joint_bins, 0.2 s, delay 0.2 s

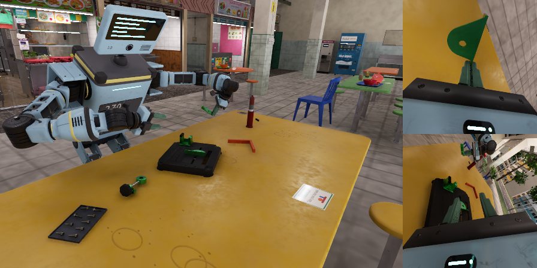R joints 95 54 -66 111 -46 39 -124, 493 -75 208, 6 97 -24, 44 19 88, 44. L joints 116 72 -85 95 103 -116 76, 399 457 120, -49 -4 -87, -67 66 34, 3. Torso joints 341. Base. Camera 1244 -763 529, -57 74 -35, 79 62 3

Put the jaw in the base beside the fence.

118 120 138 126 149 129 129 95 133 118 125 127 160 136 163 1 124 128 128 128
